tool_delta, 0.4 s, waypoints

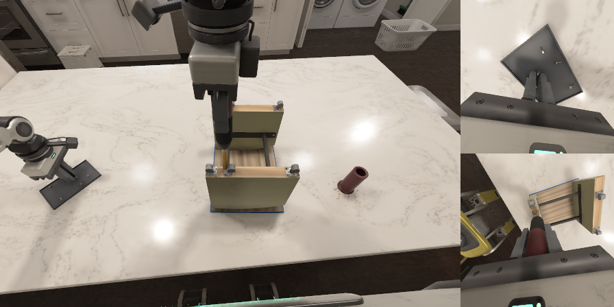R -12 209 231, 0 100 0, 8 0 100, 30. L -503 530 312, 1 100 0, 8 0 -100, 7. Base. Head -4 53. Camera 1305, 0 80 60, 100 0 0

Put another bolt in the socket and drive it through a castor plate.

R500500504500501500490 L500500500500500501493 B500500500 E500500
